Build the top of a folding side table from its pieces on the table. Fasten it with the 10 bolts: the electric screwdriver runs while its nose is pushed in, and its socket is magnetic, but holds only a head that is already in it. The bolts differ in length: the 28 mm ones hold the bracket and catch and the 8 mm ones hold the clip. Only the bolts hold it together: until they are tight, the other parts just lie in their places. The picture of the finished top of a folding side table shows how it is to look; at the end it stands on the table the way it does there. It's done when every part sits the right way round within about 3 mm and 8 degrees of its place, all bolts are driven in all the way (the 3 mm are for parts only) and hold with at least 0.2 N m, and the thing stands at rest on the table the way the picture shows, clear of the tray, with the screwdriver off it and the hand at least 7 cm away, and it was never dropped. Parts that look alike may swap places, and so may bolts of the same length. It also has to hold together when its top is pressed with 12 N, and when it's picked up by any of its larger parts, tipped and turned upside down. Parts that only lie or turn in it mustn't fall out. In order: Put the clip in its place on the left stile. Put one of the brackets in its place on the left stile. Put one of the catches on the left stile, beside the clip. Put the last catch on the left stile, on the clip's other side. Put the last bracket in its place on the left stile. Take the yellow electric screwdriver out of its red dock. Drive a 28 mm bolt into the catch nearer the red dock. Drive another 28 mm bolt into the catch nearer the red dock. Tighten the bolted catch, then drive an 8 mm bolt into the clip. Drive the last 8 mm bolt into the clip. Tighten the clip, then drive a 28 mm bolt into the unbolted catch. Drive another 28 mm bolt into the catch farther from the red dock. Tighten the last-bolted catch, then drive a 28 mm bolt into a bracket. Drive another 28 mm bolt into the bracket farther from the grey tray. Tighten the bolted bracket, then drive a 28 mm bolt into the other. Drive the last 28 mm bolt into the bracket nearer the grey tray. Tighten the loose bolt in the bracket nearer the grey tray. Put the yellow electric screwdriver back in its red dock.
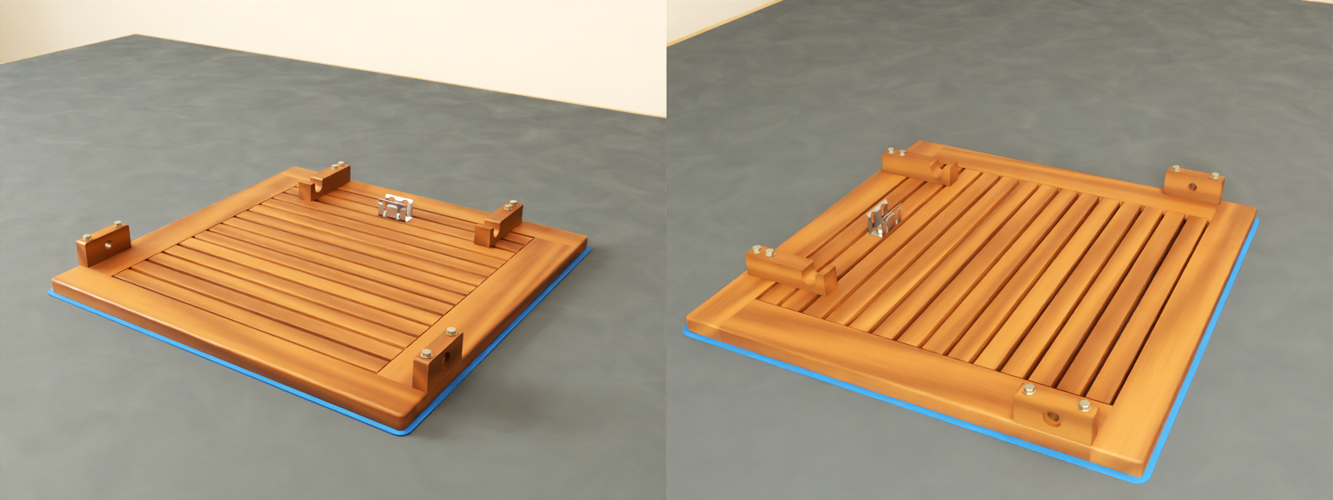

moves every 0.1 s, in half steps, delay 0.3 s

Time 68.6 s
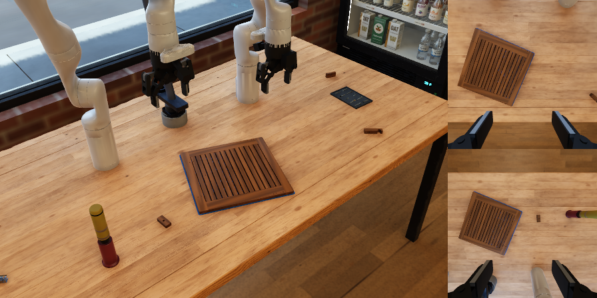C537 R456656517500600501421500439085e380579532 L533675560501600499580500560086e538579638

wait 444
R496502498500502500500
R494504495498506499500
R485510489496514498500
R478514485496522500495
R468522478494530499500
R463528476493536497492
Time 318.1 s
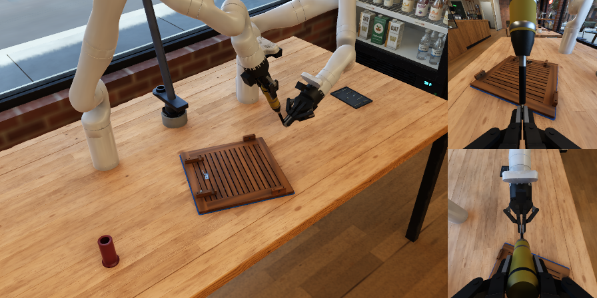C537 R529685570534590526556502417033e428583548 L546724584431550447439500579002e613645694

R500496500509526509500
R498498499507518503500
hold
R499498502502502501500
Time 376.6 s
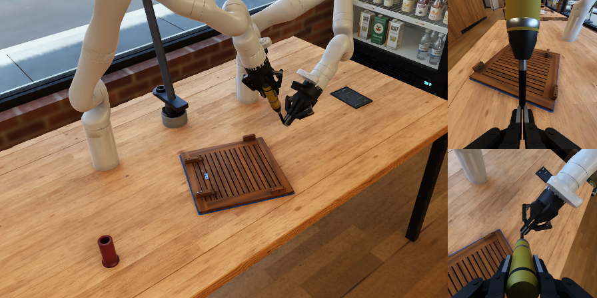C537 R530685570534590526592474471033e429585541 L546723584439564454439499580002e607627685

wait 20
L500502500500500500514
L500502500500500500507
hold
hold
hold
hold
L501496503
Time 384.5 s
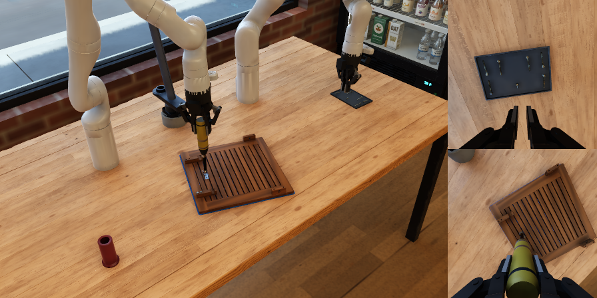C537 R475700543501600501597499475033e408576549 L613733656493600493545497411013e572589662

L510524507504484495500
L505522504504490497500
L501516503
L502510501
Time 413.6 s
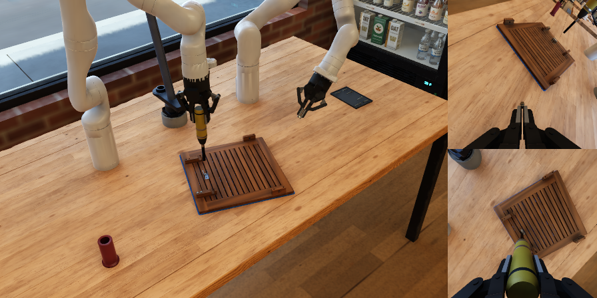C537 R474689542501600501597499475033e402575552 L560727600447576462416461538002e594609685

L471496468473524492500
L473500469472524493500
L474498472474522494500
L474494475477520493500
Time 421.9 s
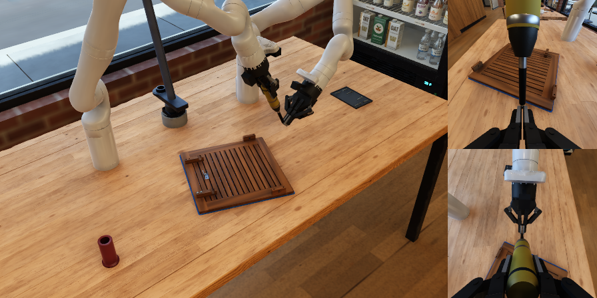C537 R528684570534590526560501420033e428583548 L546723584439565455440499580002e606626685

R502502501512532508500
R503502499511526505500
R502502501505516503500
R502502501502506501500
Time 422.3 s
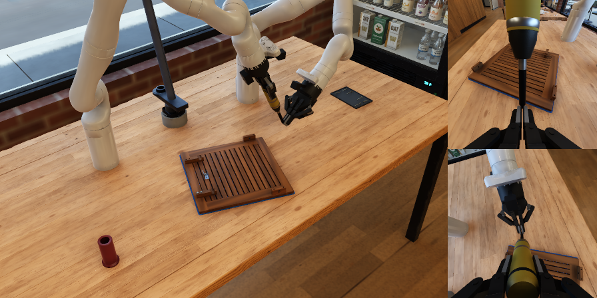C537 R528685570534590526539512409033e428583549 L546723584439565454440499580002e606626685

hold
L498498499
R502500501500500500500
hold
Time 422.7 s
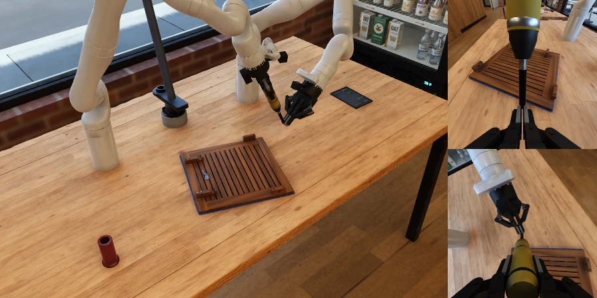C537 R528685570534590527526518405033e428583550 L546723584439565454439499580002e606626685

hold
hold
hold
hold
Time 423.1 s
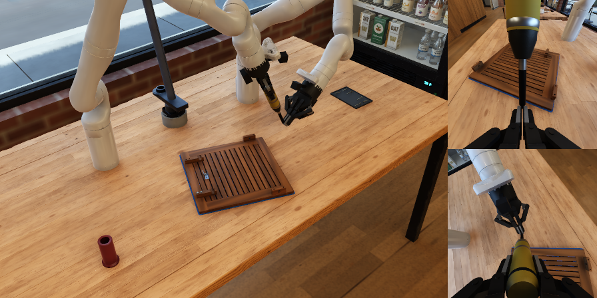C537 R529685570533590527526518405033e429583550 L546723584439565454440499580002e606626685

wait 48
L498500499499500502514
L498500499499500502507
hold
hold
L504498502
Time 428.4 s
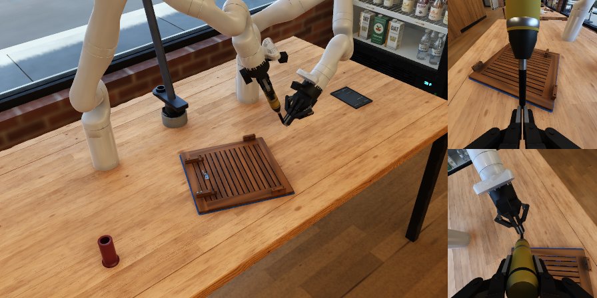C537 R528685570534590527526518405033e429583550 L546723584438564454440499580002e606626685

R499494497 L506494505
R494494493500500500500 L515488511
R484492488499500502500 L525480518501500498504
R466496479496500505500 L534478527502500496500
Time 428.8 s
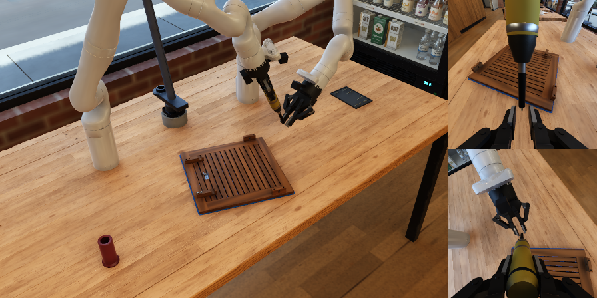C537 R529686570534590527526518405033e429583550 L546723584438564454440499580020e607627685

R447500468491500509500 L540482541504500495500
R431504458490500513500 L549492554507502490500
R420502453489500515500 L557504567510502485500
R410500451488500516500 L561516576513502482503
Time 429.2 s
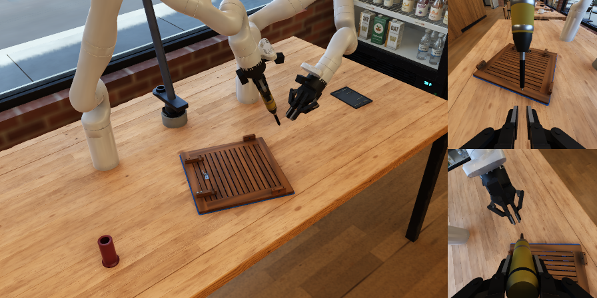C537 R524685567532592525526517405033e426582550 L551719589440565455439499580013e604623690

R408500447486502515500 L563526581516502481500
R409502445486500515500 L562530585517502479495
R406506446487500518500 L563528587517502477500
R406512446487500518500 L563522587517502477500
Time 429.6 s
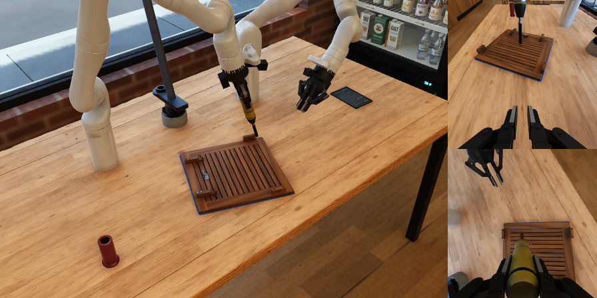C537 R507686557522596516524511404033e418579553 L563720603447575460440500580016e596616698

R411522449485500517500 L563518586517502477500
R423534452486500515500 L562518585517502479500
R438542464490500513500 L559518581517504479500
R455542474493500510500 L561518582517504479500
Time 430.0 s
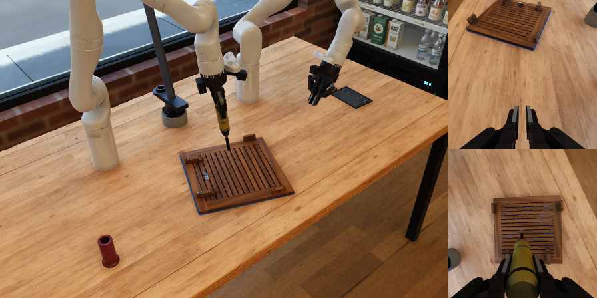C537 R490687548512599508523505403033e409576556 L575725619457585469441500581011e588608703

R471536486495500506500 L563514581517502479500
R486526493 L567512583517502477500
R496516500499500502500 L566506580517502477500
R500510500 L565506582517502479500
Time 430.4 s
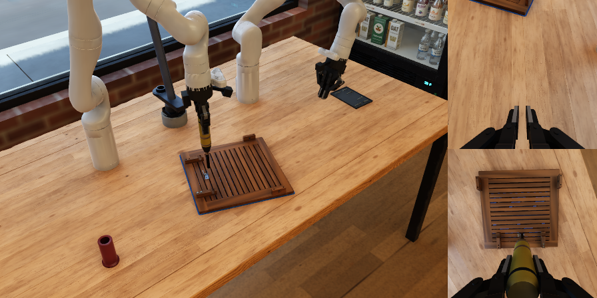C537 R475696539502600500523500403033e408575556 L589729639472594480443500582011e581602704

L560512584517502479500
L553524579517502479500
L546534566514502480500
L536540550512502484500
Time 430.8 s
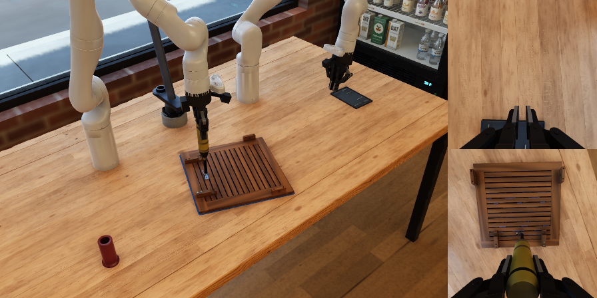C537 R474700539501600499523499403033e410576555 L603731656486599492443499582011e575598705

L522540533510502489500
L512532517506502492500
L504522506
L500512500
